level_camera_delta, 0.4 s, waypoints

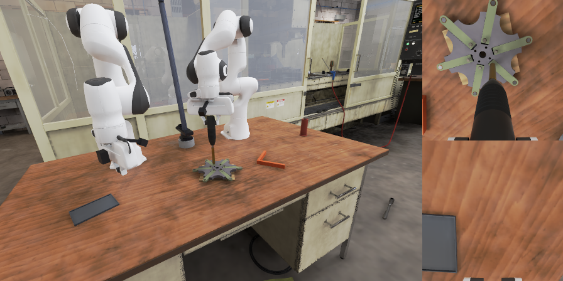R -315 302 581, 1 100 0, 74 0 -67, 13. L -15 233 851, 0 100 0, -95 0 31, 35. Camera 473, -2 35 94, 100 6 0

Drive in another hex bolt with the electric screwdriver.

R500500500 L500507501500500501491
